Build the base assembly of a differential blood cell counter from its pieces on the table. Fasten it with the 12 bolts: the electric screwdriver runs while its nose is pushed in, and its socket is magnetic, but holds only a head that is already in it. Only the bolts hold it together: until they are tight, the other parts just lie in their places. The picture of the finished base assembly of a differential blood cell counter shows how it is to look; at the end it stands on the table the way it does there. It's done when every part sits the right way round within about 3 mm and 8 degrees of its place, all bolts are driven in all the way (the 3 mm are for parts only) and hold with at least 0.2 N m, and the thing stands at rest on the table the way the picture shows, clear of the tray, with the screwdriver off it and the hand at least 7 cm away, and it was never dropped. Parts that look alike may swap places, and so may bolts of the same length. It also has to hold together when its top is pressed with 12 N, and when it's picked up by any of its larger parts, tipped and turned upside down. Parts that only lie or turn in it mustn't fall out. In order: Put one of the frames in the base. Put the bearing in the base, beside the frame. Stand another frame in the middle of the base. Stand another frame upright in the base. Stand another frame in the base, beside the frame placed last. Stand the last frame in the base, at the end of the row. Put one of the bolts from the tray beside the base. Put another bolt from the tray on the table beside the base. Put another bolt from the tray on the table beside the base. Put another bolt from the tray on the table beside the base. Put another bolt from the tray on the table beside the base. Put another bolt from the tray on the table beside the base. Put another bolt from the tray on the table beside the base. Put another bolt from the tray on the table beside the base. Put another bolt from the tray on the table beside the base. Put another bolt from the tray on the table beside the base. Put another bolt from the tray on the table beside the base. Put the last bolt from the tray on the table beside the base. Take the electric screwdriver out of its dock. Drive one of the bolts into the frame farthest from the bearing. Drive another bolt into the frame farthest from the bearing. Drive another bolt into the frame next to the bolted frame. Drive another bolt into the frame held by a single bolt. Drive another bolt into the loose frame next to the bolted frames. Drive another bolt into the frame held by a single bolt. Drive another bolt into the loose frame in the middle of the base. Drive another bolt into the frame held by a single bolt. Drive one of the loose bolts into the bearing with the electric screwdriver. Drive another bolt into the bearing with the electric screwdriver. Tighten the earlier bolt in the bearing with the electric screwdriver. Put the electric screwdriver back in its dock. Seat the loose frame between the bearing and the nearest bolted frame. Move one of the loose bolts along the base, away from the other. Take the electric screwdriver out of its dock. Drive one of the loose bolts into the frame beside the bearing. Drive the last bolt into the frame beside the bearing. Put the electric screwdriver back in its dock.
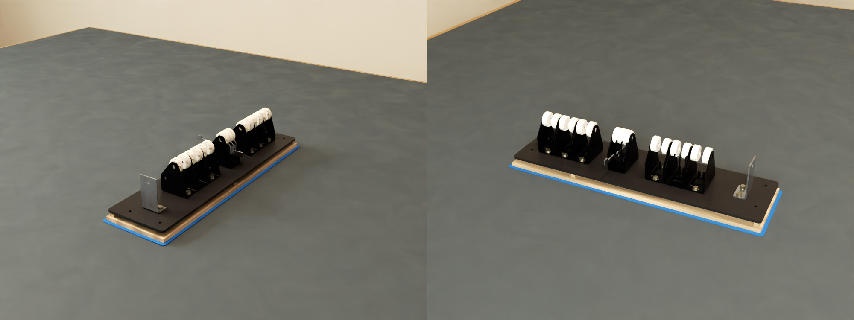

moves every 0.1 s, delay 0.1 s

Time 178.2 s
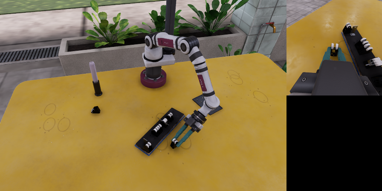C543 R532708393433558454445502583022

R498508501
R499505500
hold
R499501501
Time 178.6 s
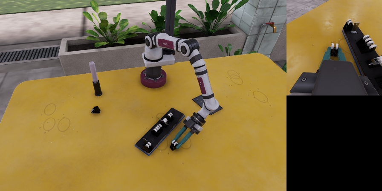C543 R532711393433558454445502583022

hold
hold
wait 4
R500501500500500501516
hold
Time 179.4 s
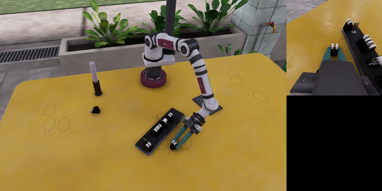C543 R532711394433558454445502583022

hold
R500500500
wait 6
R500499500
R500493500
